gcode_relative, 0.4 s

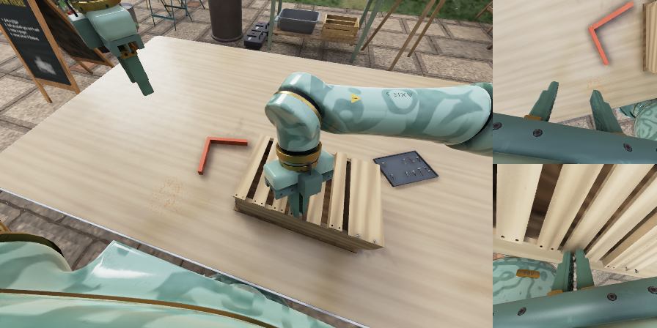R 349 -41 99, -30 -27 -91, 63 -78 2, 6. L 452 330 245, -1 0 -100, -50 -86 1, 49. Base. Head 18 57. Camera 198 22 457, 52 17 -84, 31 -95 0

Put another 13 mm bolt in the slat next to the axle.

T1 G91 G1 X0.5 Y0.6 Z-1.6 A0.0 B0.0 C0.0 S5.0
